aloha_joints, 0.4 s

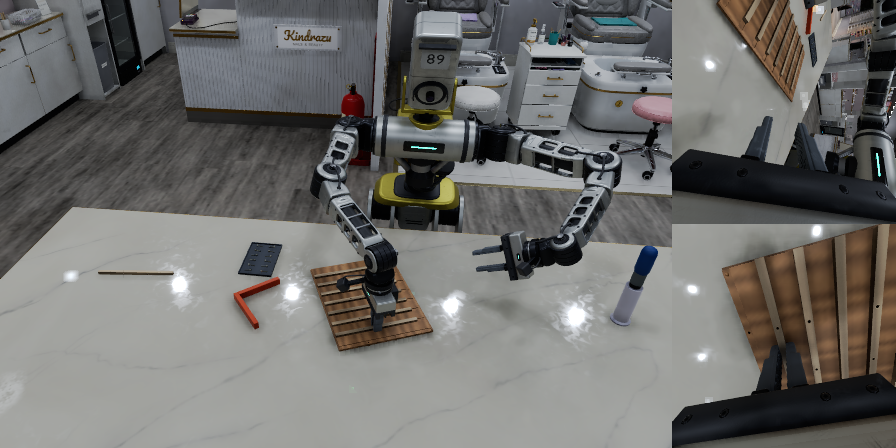R joints 90 8 -104 46 -80 80 -77, 586 -87 24, 0 0 -100, -92 -40 0, 8. L joints 101 55 -117 88 -18 71 -31, 423 159 126, -28 -83 -48, -48 -31 82, 32. Torso joints 289. Base. Camera 1492 -57 940, -82 -12 -57, -15 99 0
[1.766, 0.957, -2.041, 1.536, -0.310, 1.248, -0.546, 0.29, 1.572, 0.138, -1.810, 0.799, -1.395, 1.398, -1.336, 0.08, 0.289, 0.000, 0.000, 0.000]

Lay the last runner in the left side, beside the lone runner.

[1.766, 0.956, -2.041, 1.535, -0.310, 1.248, -0.545, 0.29, 1.566, 0.137, -1.812, 0.798, -1.398, 1.391, -1.336, 0.18, 0.288, 0.000, 0.000, 0.000]
